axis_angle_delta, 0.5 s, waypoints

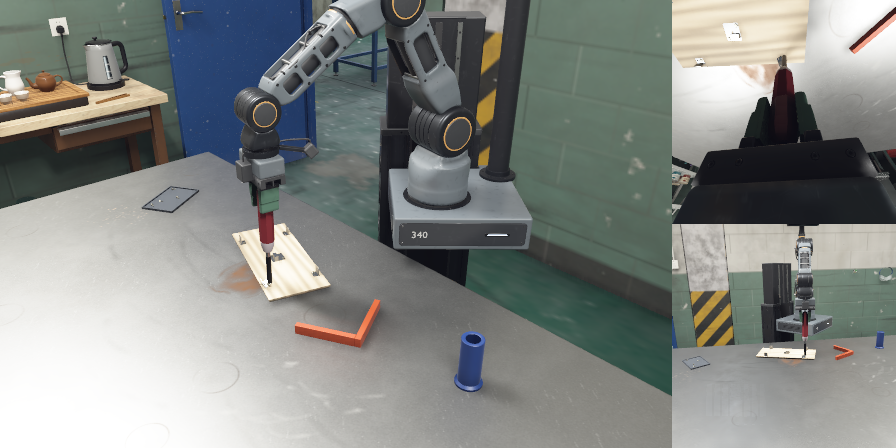R 285 -370 970, 0 0 -100, 84 55 0, 28. Base. Camera 1337 -185 1477, -88 -4 -47, -3 100 -2

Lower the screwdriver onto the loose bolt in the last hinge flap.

position: 0.5 -0.2 -0.6; gripper: 0.0
base: 0.0 0.0 0.0
